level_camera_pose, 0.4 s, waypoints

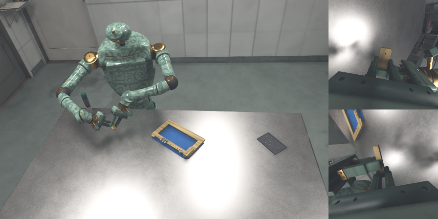R -480 1184 1224, 64 70 31, -56 70 -44, 10. L -458 1174 1203, -55 70 -45, -64 -70 -31, 26. Base. Camera 1282, -7 66 74, 99 11 0
R380796556564570531444570456010 L386793551445570455436430469026 B500500500

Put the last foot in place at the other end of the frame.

R380796556564570531444570456026 L386793551444570455436429469017
